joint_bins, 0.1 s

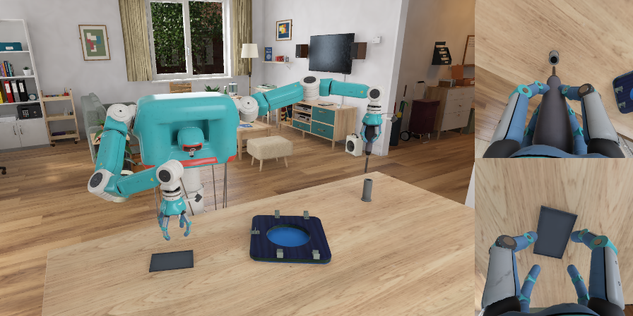R joints 47 21 -38 93 48 -111 95, 455 -129 120, 0 0 -100, 77 -64 0, 69, tips 0 -42 123, 42 0 123, 0 41 123, -41 0 123. L joints 44 108 -64 52 -64 86 -47, 260 793 299, -2 -1 -100, 100 -8 -2, 22, tips 0 17 122, 18 0 122, 0 -18 122, -17 0 122. Torso joints 476. Base. Camera 1447 -210 703, -91 28 -32, 30 95 -2

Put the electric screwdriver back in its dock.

128 128 128 128 128 128 128 141 128 128 128 128 128 128 128 128 128 128 128 128 129 126 128 125 127 128 127 14 128 128 128 128 128 128 128 128 128 128 128 128 128 128 128 128
